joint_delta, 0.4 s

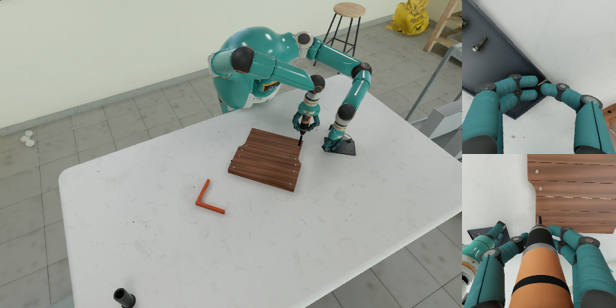R joints 151 41 -114 95 -53 66 20, 481 -3 164, 0 0 -100, -67 -74 0, 25, tips 0 -22 145, 12 22 146, -12 19 146. L joints 93 56 -66 95 -97 82 -23, 543 139 3, 2 -10 -99, 14 -98 10, 3, tips 0 11 129, 12 -10 130, -12 -10 130. Torso joints 373. Base. Camera 1151 -687 1065, -58 27 -77, 44 90 -1

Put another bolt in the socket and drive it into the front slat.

R501500501499501502499485t500514495i500486496m500494498 L498498499498498497499497t500495500i500504501m500504501 B500500500
